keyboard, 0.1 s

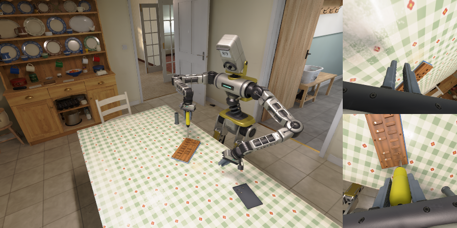R 94 703 1246, -1 100 -1, -90 -1 45, 32. L 280 854 895, -52 81 28, -84 -54 -3, 15. Base. Camera 936, -2 47 88, 100 5 0

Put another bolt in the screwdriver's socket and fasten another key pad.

R> x32 L> d7 f1 s15 i3 q8 l3
